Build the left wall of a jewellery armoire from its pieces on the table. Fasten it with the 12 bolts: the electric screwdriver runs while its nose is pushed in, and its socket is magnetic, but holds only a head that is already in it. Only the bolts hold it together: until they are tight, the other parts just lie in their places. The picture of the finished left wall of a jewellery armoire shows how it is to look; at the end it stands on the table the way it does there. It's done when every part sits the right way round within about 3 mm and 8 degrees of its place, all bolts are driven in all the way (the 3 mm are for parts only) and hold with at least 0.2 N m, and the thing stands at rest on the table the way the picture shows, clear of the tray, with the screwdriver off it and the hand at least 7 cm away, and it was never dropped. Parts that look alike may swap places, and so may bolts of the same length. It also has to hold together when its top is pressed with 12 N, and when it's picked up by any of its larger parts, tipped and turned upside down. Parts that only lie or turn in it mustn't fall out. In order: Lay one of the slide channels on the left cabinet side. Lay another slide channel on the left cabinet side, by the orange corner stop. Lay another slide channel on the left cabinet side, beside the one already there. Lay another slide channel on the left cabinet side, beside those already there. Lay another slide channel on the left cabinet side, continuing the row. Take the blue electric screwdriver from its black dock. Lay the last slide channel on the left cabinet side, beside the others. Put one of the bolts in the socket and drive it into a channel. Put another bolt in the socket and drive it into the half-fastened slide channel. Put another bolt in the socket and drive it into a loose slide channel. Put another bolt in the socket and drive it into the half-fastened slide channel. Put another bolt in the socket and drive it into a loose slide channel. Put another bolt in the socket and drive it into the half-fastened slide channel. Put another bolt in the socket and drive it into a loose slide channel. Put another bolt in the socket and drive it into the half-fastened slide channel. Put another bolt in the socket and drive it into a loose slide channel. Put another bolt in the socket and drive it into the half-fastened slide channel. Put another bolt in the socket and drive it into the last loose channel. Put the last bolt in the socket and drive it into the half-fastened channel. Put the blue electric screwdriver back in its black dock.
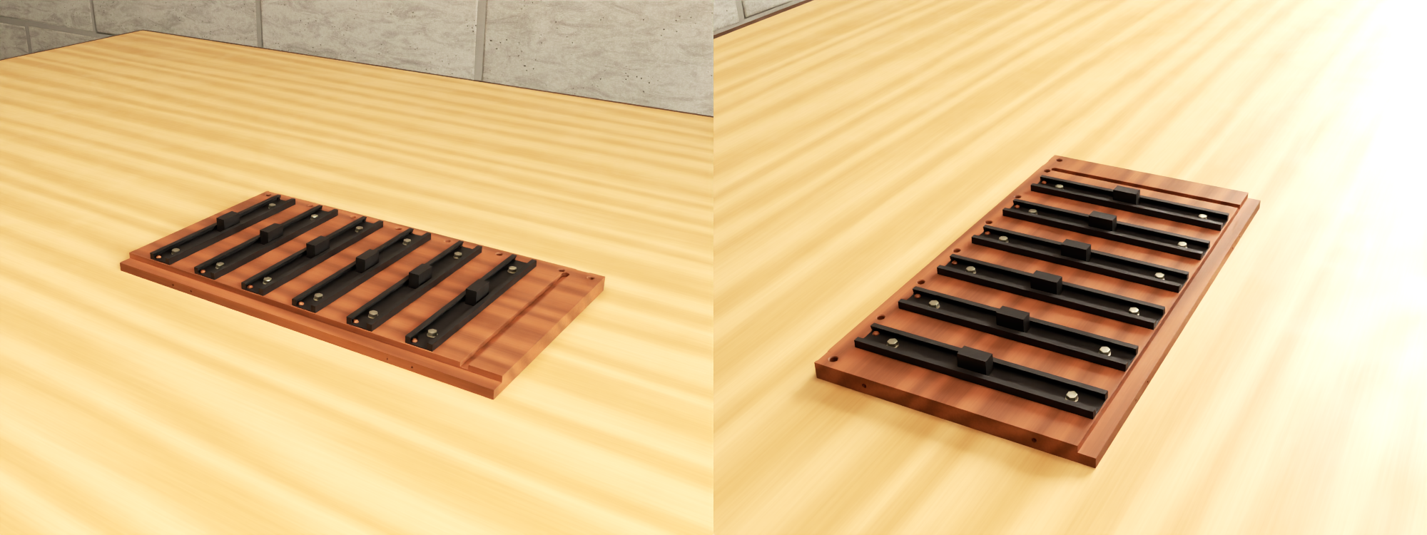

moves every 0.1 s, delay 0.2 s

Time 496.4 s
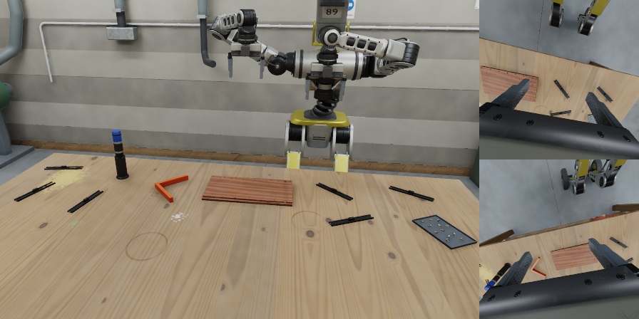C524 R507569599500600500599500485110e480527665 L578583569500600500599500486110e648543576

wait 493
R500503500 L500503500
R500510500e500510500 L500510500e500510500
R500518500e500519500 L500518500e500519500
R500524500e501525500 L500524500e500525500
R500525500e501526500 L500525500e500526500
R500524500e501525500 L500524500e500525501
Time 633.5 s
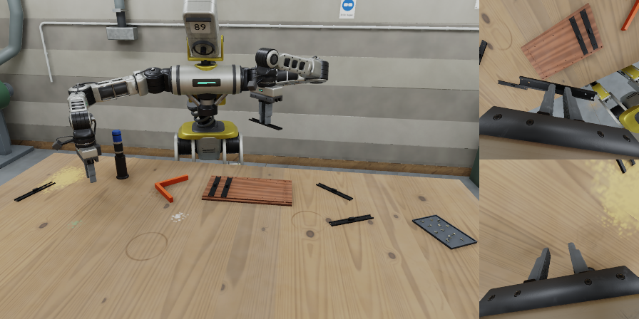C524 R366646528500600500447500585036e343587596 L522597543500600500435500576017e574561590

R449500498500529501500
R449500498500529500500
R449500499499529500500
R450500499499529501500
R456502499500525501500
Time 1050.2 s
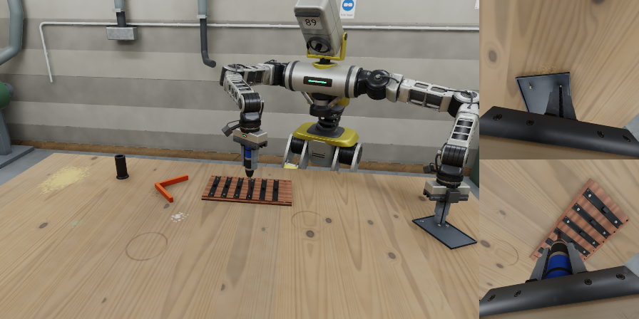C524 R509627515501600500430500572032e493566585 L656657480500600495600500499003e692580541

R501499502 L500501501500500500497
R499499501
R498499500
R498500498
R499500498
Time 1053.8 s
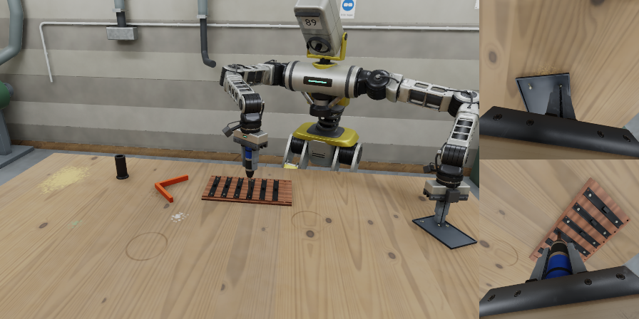C524 R509628515501600500430500572032e493566585 L656656480500600495600499499002e692580541

R500504500 L463490513510494507500
R500506500 L454493516512493508500e486509487
R500506500 L450494518513492508500
R500507500 L448495519513491508500
R500507500 L448496519513491509500
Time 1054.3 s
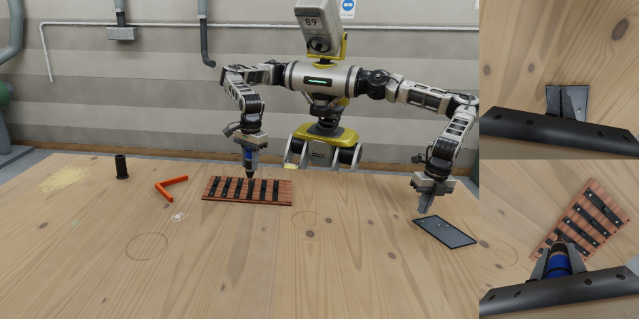C524 R509628515501600500430500572032e493566585 L641650485491599508599508509002e688582537

R500506500 L448494519513491509500
R500506500 L448494519514491509500e482512487
L448494519514491509500
R500506500 L449494518513491508500
L449493518514492508500
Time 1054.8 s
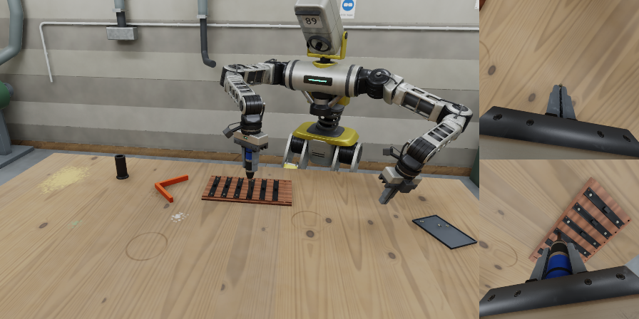C524 R509629515500600500430500572032e493567585 L613648495473592528594519528002e679589530

R500506500 L448494518515493507500
L448493518515493506500
L449493517515494506500
L449493518516495505500
L449493518517495505500
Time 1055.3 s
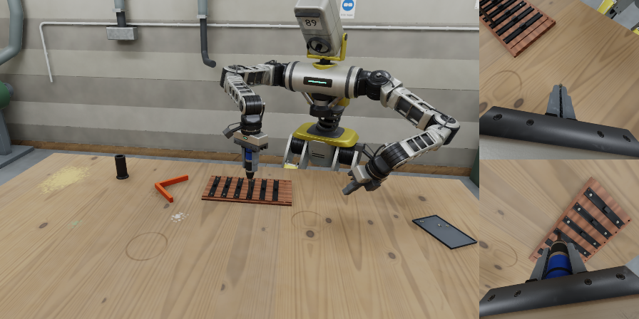C524 R509629515500600500430500572032e493567585 L585644505456578545586521547002e666597524

L449492518516494505500
L450493517516494505500
L450493517516494505500
L449493517516494505500
L452493516516495505500
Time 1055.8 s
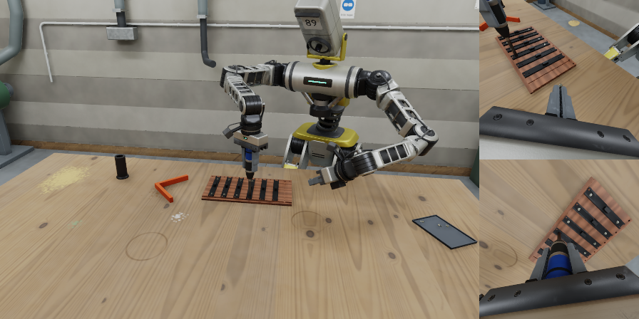C524 R509629515500600500430500572032e493567585 L558640514445557561579513560002e648606522

L456493514514495504500
L466495511511496503500
L478497507507497502500
L488498503504498501500
hold
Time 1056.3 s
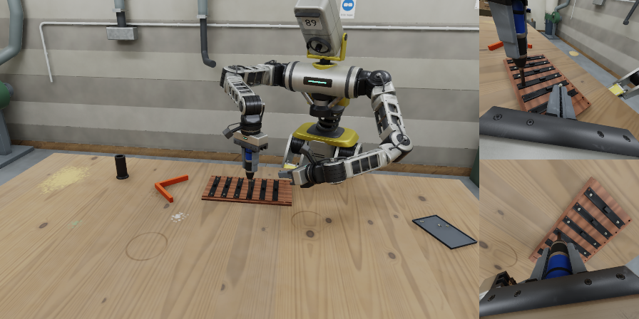C524 R509629515501600500430500572032e493567585 L534636522435535568573501569002e630612524

hold
hold
hold
hold
L500501500
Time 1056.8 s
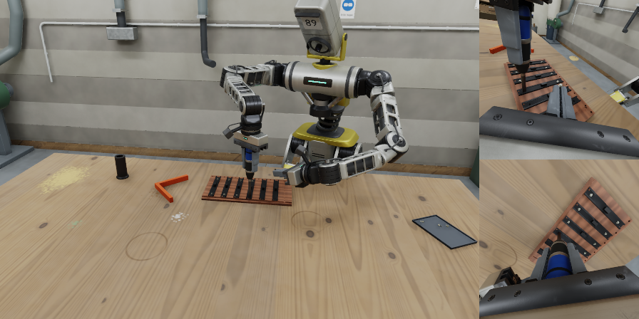C524 R509629515500600500430500572032e493567585 L531636523434532568571500570002e628613524

hold
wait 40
L496500502
R500503500 L488500507
R500502502497500500500 L481500511
R500501505494500501500 L479500513
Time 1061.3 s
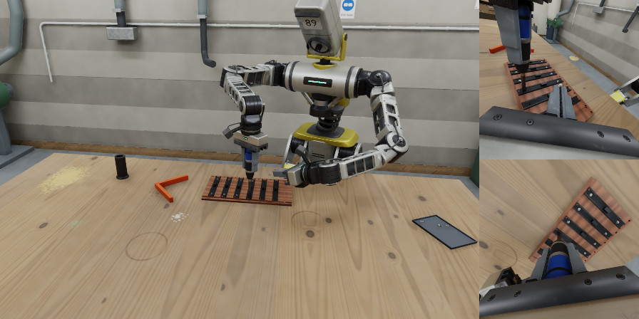C524 R509629515500600500430500572032e493567585 L531636523434532568571500570002e628613524

R500501509489500502500e478492521 L484499510
R501502513485500502500 Le495497500
R501503516482500502500
R501504517482500503500
R501505515483500503500 L500502500
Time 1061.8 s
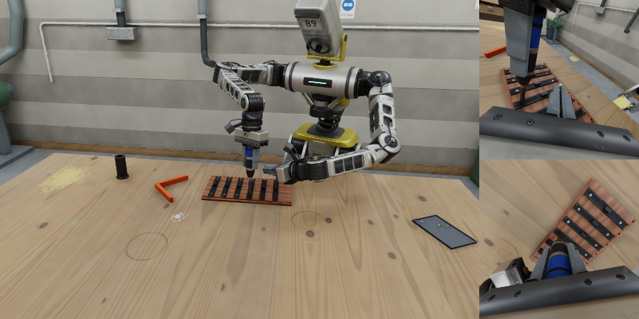C524 R510629519499599485430509571032e485564593 L523636528434532568572499570002e622613525

R501503514485500502500
R501498511488500501500
R501491507493500501500
R503481504498500500500
R504471503503500500500
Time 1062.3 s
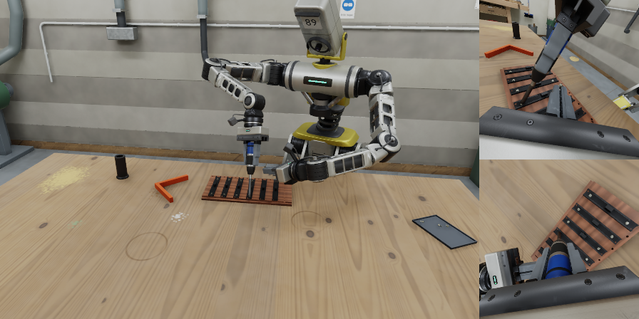C524 R510630527495590457429528565032e474563608 L523636528434532568571499570002e622612525

R504462502509500499500
R505455502515500498500
R510454503519500498500
R517458504520500497500
R522469503519500497500
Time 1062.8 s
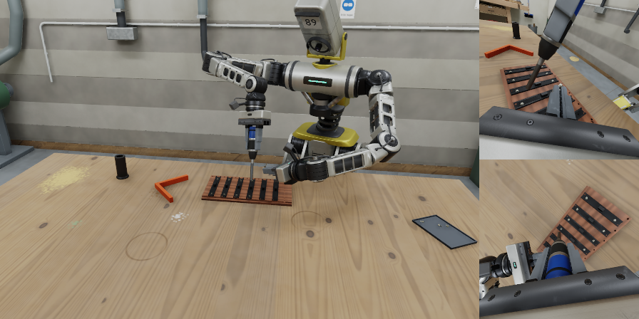C524 R512614528496594466430521568032e476555607 L523636528434532568571500570002e622612525

R524482501517500498500
R521494500512500499500
R514502500507500499500
R506504501
hold
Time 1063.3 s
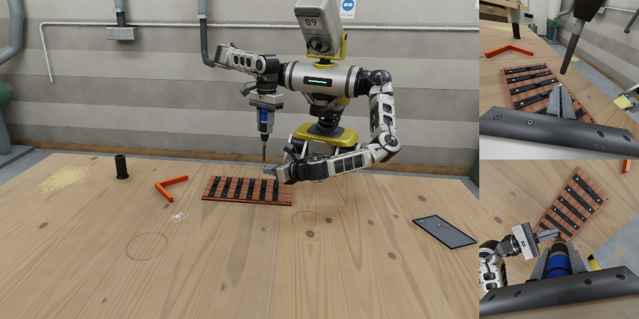C524 R523600530500600497430502572032e488548594 L523636528434532568571500570002e622612525

hold
hold
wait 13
R500501499
R499502498
R497504498
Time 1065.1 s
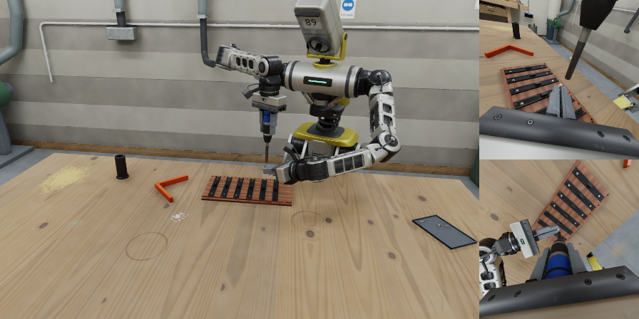C524 R524602530500600500430500572032e489549593 L523636528434532568571500570002e622612525

R497505497
R497506498
R498505499
R499504500
R500504500
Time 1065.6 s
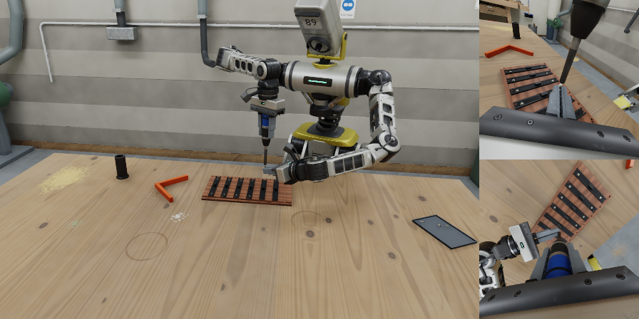C524 R523605528500600500430500572032e489550593 L523636528434532568571500570002e622612525

R501504500
R500503500
R500504500
R500505500
R500505500
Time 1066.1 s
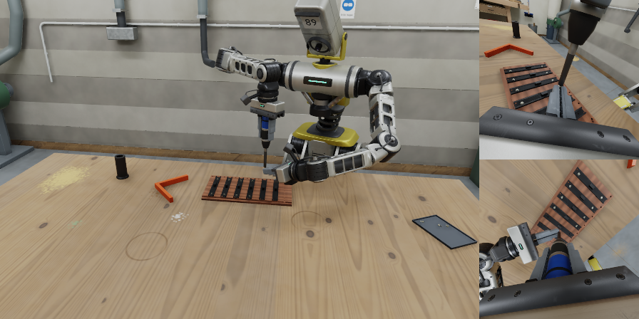C524 R523606528500600500430500572032e489551592 L523636528434533568571499570002e622612525

R500505500 L499496500501501502500
R500505500 L499496501502500503500
L499497501505500505500
L499497502508500508500
L498497502511500510500
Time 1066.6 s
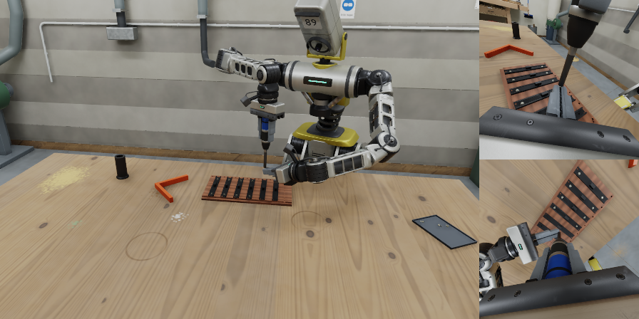C524 R523608528500600500430500572032e489552592 L523636528433531568571500570001e622613526

R500503500 L498497503512500511500
L498497503511500511500
L499497502508500508500
L499498501505500505500
R500501500 L499498501
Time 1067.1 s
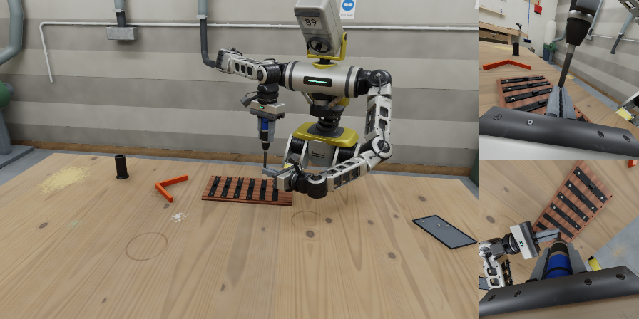C524 R523608528500600500430500572032e489552592 L522636529430506571572500570003e618618530

R500499500500500500500
R500498500
R500498500
hold
hold
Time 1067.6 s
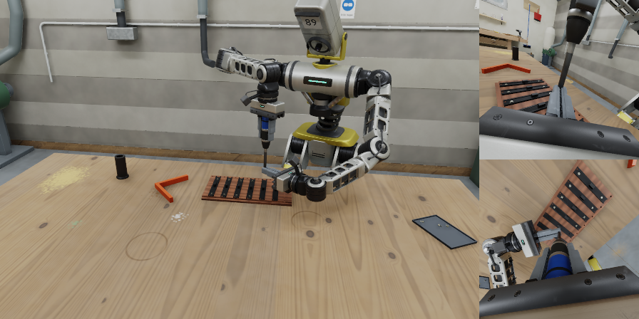C524 R523607528500600500430500572032e489552592 L522635529430502572572500570001e617619532

hold
hold
hold
hold
hold
R500499500
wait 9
L500500500500500500514
L500500500500500500507
